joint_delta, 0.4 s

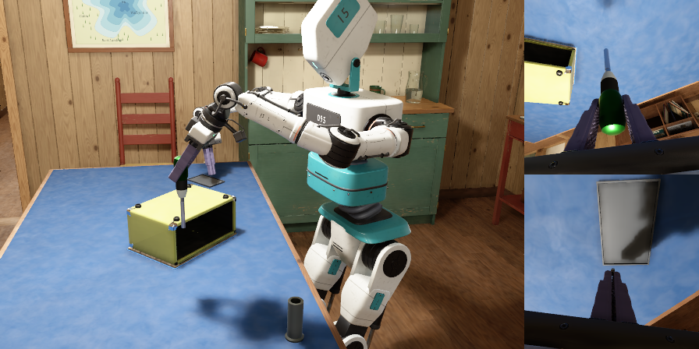R joints 35 86 -56 49 110 -85 -146, 268 -686 67, -7 25 -97, -97 -25 0, 2. L joints 97 28 -71 69 86 -80 2, 660 112 366, 43 -34 -84, 63 78 0, 38. Torso joints 363. Base. Camera 1049 1417 829, -42 -85 -33, -90 44 1

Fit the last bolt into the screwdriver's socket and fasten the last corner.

R445545467510585538479501 L502454503463499502485463 B500500458
